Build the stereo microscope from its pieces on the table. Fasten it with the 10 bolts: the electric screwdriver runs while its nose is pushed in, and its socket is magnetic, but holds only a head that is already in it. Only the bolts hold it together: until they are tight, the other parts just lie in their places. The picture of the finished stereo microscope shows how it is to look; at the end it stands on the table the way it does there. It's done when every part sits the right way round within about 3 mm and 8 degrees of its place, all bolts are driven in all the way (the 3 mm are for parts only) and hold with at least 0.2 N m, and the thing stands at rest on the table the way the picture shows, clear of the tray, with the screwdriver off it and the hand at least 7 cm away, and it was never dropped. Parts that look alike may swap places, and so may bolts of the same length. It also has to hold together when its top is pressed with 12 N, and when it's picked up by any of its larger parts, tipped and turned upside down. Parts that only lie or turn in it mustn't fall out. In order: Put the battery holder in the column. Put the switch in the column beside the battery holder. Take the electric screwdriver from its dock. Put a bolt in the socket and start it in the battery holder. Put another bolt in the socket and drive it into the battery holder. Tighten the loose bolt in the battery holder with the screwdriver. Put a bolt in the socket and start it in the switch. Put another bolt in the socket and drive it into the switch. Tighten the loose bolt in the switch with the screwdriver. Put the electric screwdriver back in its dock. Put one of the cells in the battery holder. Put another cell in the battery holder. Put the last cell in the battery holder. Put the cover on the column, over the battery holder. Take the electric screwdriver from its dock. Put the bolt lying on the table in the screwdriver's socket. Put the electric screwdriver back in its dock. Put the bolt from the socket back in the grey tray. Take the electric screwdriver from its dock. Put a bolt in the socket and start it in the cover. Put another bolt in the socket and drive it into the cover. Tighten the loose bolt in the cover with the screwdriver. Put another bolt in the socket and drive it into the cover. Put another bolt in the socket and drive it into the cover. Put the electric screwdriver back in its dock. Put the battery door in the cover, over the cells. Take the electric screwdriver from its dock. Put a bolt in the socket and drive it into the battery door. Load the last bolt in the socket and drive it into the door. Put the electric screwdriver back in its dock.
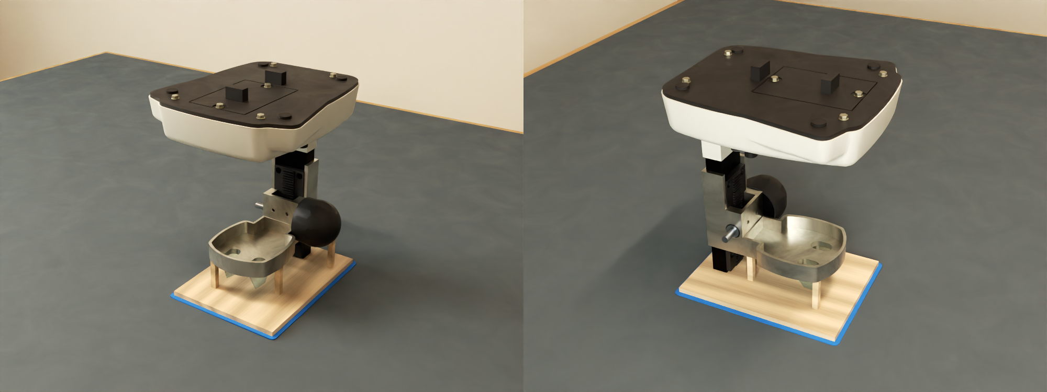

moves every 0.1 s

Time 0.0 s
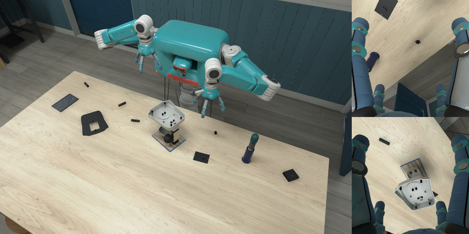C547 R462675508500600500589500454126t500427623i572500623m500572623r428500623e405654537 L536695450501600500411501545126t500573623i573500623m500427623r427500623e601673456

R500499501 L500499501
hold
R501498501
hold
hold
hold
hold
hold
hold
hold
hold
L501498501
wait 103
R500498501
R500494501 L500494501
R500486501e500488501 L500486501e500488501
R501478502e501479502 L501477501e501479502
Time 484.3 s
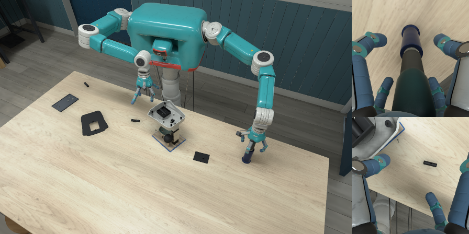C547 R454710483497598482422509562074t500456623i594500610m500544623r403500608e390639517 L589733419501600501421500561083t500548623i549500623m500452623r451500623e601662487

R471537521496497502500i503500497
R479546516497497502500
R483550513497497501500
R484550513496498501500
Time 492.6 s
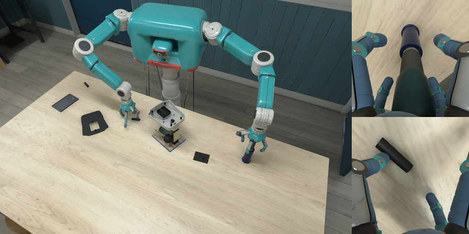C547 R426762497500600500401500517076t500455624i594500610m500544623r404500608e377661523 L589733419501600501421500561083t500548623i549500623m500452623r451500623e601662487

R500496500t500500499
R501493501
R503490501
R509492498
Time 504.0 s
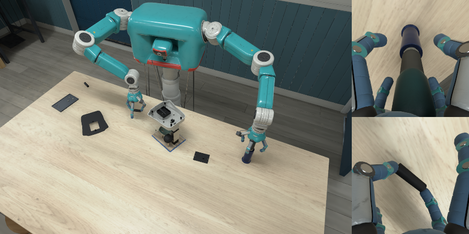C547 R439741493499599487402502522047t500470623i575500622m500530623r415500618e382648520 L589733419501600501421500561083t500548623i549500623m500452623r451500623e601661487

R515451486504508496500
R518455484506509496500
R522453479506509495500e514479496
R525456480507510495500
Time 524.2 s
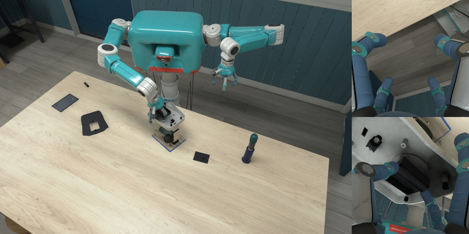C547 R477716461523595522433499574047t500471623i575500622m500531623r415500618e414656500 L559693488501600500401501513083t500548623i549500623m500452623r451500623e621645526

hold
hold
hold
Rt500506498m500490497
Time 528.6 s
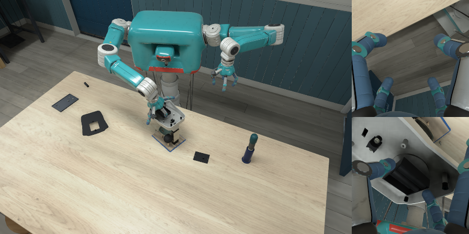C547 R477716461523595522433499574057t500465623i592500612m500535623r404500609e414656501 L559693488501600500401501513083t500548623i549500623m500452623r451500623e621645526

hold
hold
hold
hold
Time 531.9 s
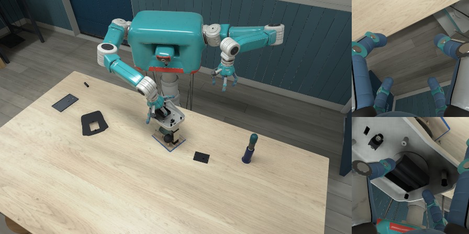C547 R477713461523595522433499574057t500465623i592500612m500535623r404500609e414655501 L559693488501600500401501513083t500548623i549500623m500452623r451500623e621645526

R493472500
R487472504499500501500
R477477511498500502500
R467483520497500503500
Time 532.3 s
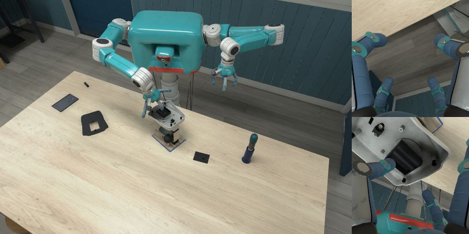C547 R471702462522595521433499574057t500465623i592500612m500535623r404500609e408648502 L559693488501600500401501513083t500548623i549500623m500452623r451500623e621645526

R460489526497500503500
R457492529497500503500
R455493529497500504500
R456492528497500504500
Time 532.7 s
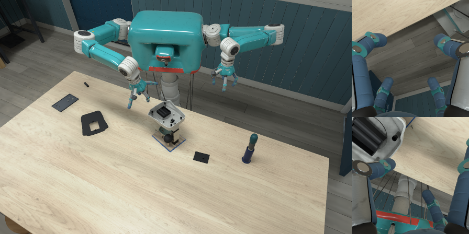C547 R453699474517597515433500574057t500465623i592500612m500535623r404500609e386642509 L559693488501600500401501513083t500548623i549500623m500452623r451500623e621645526

R456493528497500504500
R455494527497500504500
R455495528498500504500e463490531
R457495528498500504500
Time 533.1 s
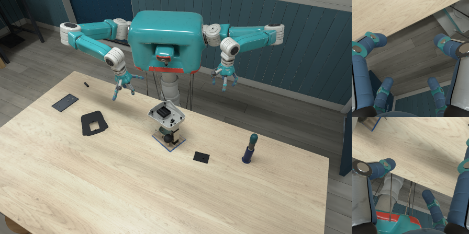C547 R433697485512599510433500575057t500465623i592500612m500535623r404500609e368637522 L559693488501600500401501513083t500548623i549500623m500452623r451500623e621645526

R457495529497500504500
R455494530497500504500 L500499501
R456493529497499504500
R459494528497499504500
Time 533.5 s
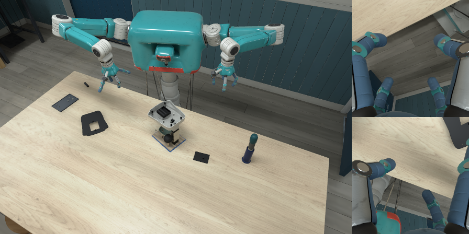C547 R416696496507600506433500574057t500465623i592500612m500535623r404500609e354635539 L559693488501600500401501513083t500548623i549500623m500452623r451500623e621645526

R460495526497500504500
R459494525497500504500
R465494521498500503500
R475495516499500502500
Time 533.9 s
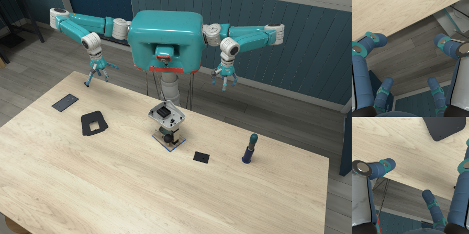C547 R397694507501600501433500574057t500465623i592500612m500535623r404500609e345636558 L559693489501600500401501513083t500548623i549500623m500452623r451500623e621645526

R486497509499500502500
R495498503
hold
hold
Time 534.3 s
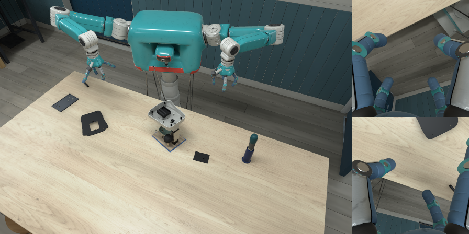C547 R393693510500600500433500574057t500465623i592500612m500535623r404500609e344636563 L559693488501600500401501513083t500548623i549500623m500452623r451500623e621645526

hold
R500498501 B501500497
R497498505500501500500 L496498498500501500500 B505500485
R492499512500504500500 L489498491500504500500 B510500466
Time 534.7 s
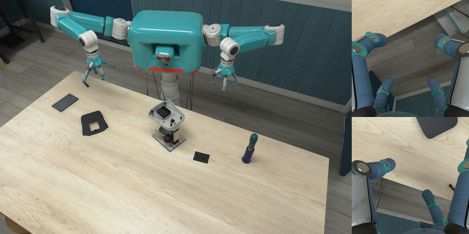C547 R393693510500600500433500574057t500465623i592500612m500535623r404500609e343636564 L559693488501600500401501513083t500548623i549500623m500452623r451500623e620646522

R486500518500506500500 L480499485500506500500 B514499451
R485499520500506499500 L477499485500506500500 B515498446
R492498515500504499500 L485499493500504500500 B513497454
R500498501500500500500 L501498503500500500500 B509495476
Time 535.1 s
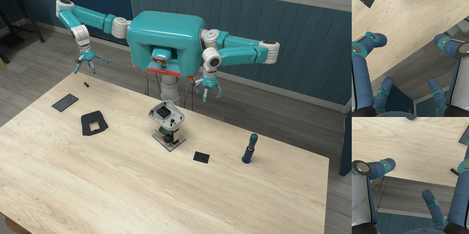C547 R379693526500600500451500587057t500465623i592500612m500535623r404500609e343637591 L536693468500600500406500535083t500548623i549500623m500452623r451500623e603649488

R506498484501495501500 L516498511500495500500
R509498477501493501500 L522499514500493500500
R507498484500495500500e501496479 L517498512499495500500
R503499492 L508498507500497500500
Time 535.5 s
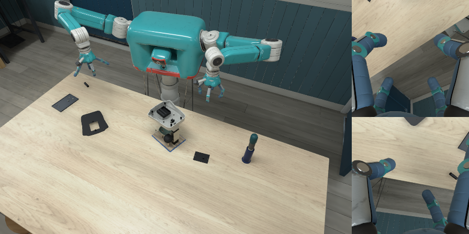C547 R380693520500600501448499585057t500465623i592500612m500535623r404500609e342636581 L540693469501600500405501531083t500548623i549500623m500452623r451500623e608646493

R501498496499499500500 L503498503
hold
hold
R500498503500500500500
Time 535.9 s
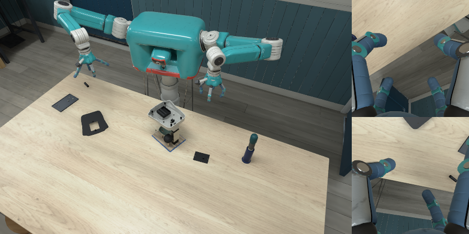C547 R381693518500600500446500584057t500465623i592500612m500535623r404500609e343635580 L541693470501600500404501529083t500548623i549500623m500452623r451500623e609646494

R500499502
hold
B500500500
hold
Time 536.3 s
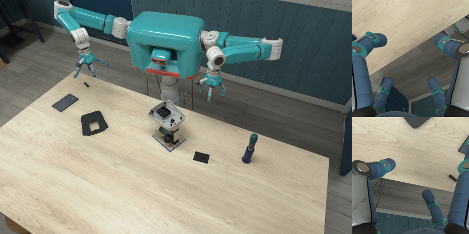C547 R381693518500600500446500584057t500465623i592500612m500535623r404500609e342635580 L541693470501600500404501529083t500548623i549500623m500452623r451500623e609646494

hold
hold
hold
hold
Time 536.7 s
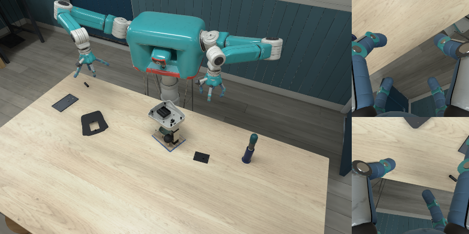C547 R381693518500600500446500584057t500465623i592500612m500535623r404500609e343635580 L541693470501600500404501529083t500548623i549500623m500452623r451500623e609646494

hold
hold
hold
R497502504500505500500
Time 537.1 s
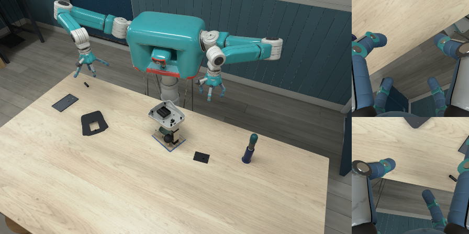C547 R381693518500600500446500584057t500465623i592500612m500535623r404500609e343635580 L541693470501600500404501529083t500548623i549500623m500452623r451500623e609646494

R493507508501513499500t500498500m500503500
R488515516502524498500
R483522523502535498500t500497500m500503500
R481526526503542498500m500503500
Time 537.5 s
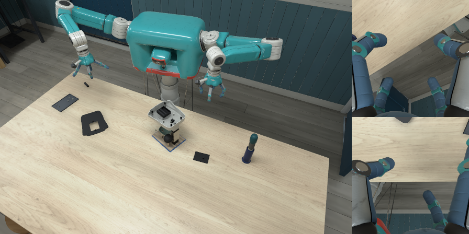C547 R376700524502600502478498598061t500463623i592500612m500537623r404500609e342638588 L541693470501600500404501529083t500548623i549500623m500452623r451500623e609646494

R481526526504544498500t500497500m500503500
R480526526505545499500
R479527527506546500500t500497500m500503500
R478528527506546500500t500497500
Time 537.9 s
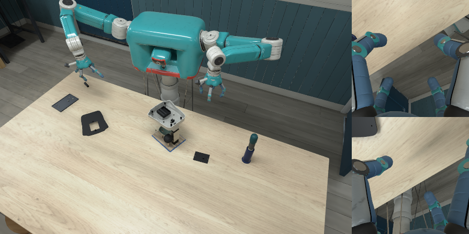C547 R367712536507600506544491589067t500460623i592500612m500540623r404500609e343640600 L541693470501600500404501529083t500548623i549500623m500452623r451500623e609646494

R477528527507546500500m500503500
R476527526507545501500t500496500m500504500
R476526525507545501500
R476526526508545502500
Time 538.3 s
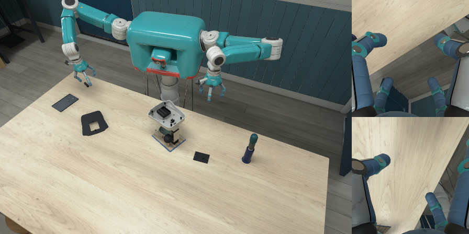C547 R357725547512599510590485540074t500456623i592500612m500544623r404500609e345641607 L541693470501600500404501529083t500548623i549500623m500452623r451500623e609646494

R476526526509545502500
R477526526509545502500
R478526527510544503500
R478527527511544504500
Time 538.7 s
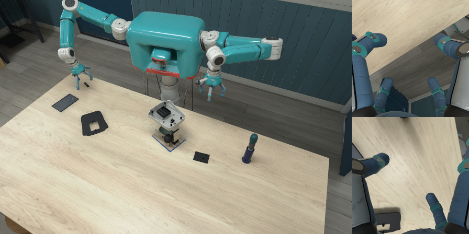C547 R347737559517597514595487472076t500455623i592500612m500544623r404500609e345641608 L541693470501600500404501529083t500548623i549500623m500452623r451500623e609646494

R477527526511544504500
R477527526511544504500
R477526526512544505500
R480525523511538505500
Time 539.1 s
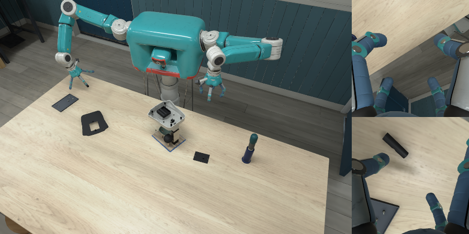C547 R338748569521596517564499423076t500455623i592500612m500544623r404500609e343644605 L541693470501600500404501529083t500548623i549500623m500452623r451500623e609646494

R483525520509532504500
R489519514506521503500
R494512507503510502500e496505490
R498505502501503501500
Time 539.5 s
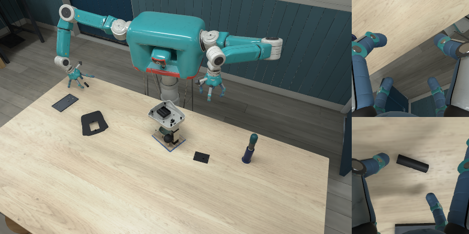C547 R331759576524595520527513405076t500455623i592500612m500544623r404500609e341648600 L541693470501600500404501529083t500548623i549500623m500452623r451500623e609646494

R499500500
hold
hold
hold
hold
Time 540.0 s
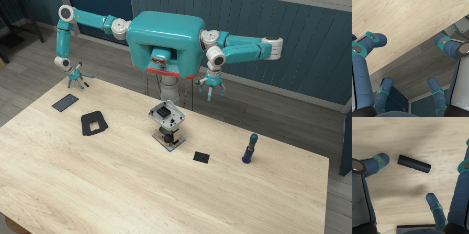C547 R331759576524595520527513405076t500455623i592500612m500544623r404500609e341648600 L541693470501600500404501529083t500548623i549500623m500452623r451500623e609646494

hold
hold
hold
hold
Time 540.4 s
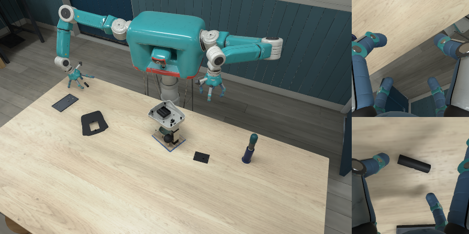C547 R331759576524595520527513405076t500455623i592500612m500544623r404500609e341648600 L541693470501600500404501529083t500548623i549500623m500452623r451500623e609646494

hold
hold
hold
hold
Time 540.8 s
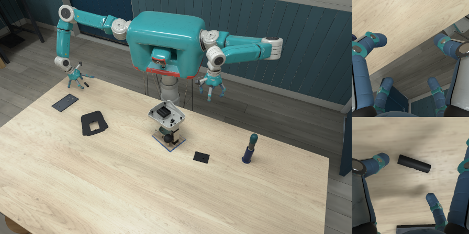C547 R331759576524595520527513405076t500455623i592500612m500544623r404500609e341648600 L541693470501600500404501529083t500548623i549500623m500452623r451500623e609646494

hold
hold
hold
hold
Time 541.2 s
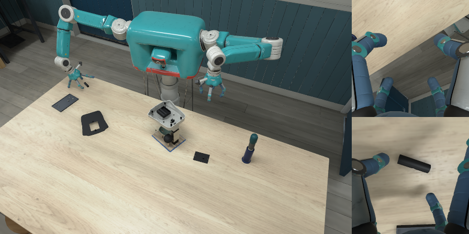C547 R331759576524595520527513405076t500455623i592500612m500544623r404500609e341648600 L541693470501600500404501529083t500548623i549500623m500452623r451500623e609646494

hold
hold
hold
hold
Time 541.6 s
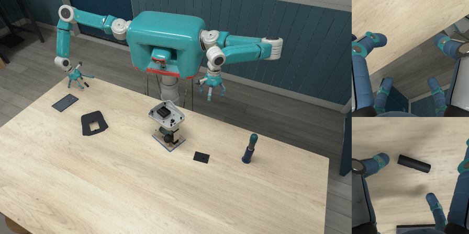C547 R331759576524595520527513405076t500455623i592500612m500544623r404500609e341648600 L541693470501600500404501529083t500548623i549500623m500452623r451500623e609646494

hold
hold
hold
hold
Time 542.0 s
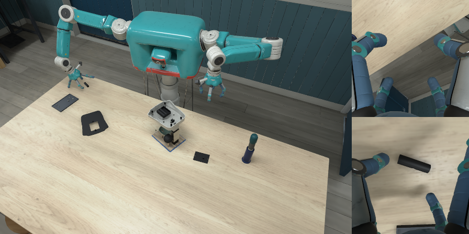C547 R331759576524595520527513405076t500455623i592500612m500544623r404500609e341648600 L541693470501600500404501529083t500548623i549500623m500452623r451500623e609646494

hold
hold
hold
hold
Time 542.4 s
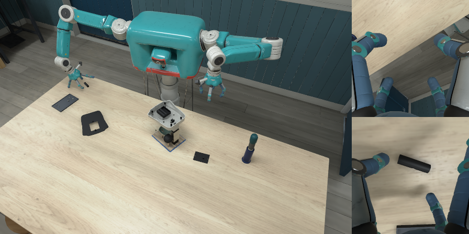C547 R331759576524595520527513405076t500455623i592500612m500544623r404500609e341648600 L541693470501600500404501529083t500548623i549500623m500452623r451500623e609646494

hold
hold
hold
hold
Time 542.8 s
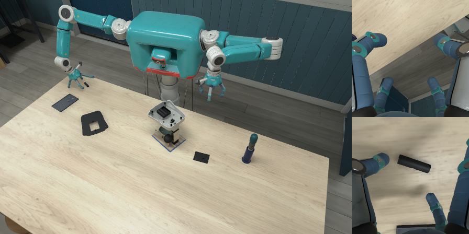C547 R331759576524595520527513405076t500455623i592500612m500544623r404500609e341648600 L541693470501600500404501529083t500548623i549500623m500452623r451500623e609646494

hold
hold
hold
hold
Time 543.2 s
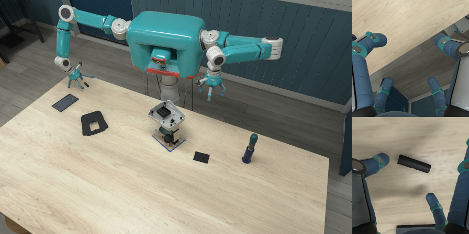C547 R331759576524595520527513405076t500455623i592500612m500544623r404500609e341648600 L541693470501600500404501529083t500548623i549500623m500452623r451500623e609646494

hold
hold
hold
hold
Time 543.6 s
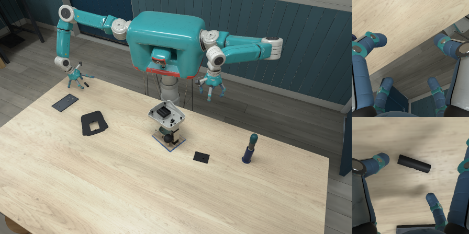C547 R331759576524595520527513405076t500455623i592500612m500544623r404500609e341648600 L541693470501600500404501529083t500548623i549500623m500452623r451500623e609646494

hold
hold
hold
hold
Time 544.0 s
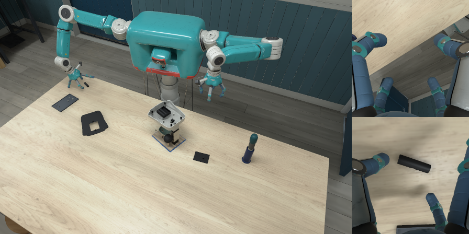C547 R331759576524595520527513405076t500455623i592500612m500544623r404500609e341648600 L541693470501600500404501529083t500548623i549500623m500452623r451500623e609646494

hold
hold
hold
hold
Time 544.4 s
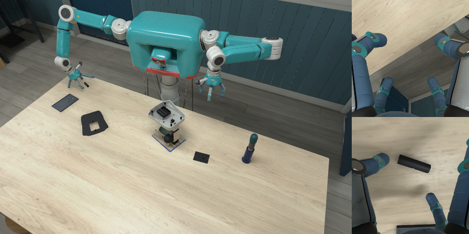C547 R331759576524595520527513405076t500455623i592500612m500544623r404500609e341648600 L541693470501600500404501529083t500548623i549500623m500452623r451500623e609646494

hold
hold
hold
hold
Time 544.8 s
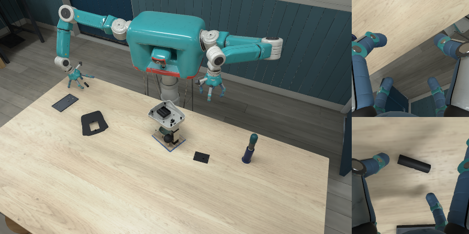C547 R331759576524595520527513405076t500455623i592500612m500544623r404500609e341648600 L541693470501600500404501529083t500548623i549500623m500452623r451500623e609646494

hold
hold
hold
hold
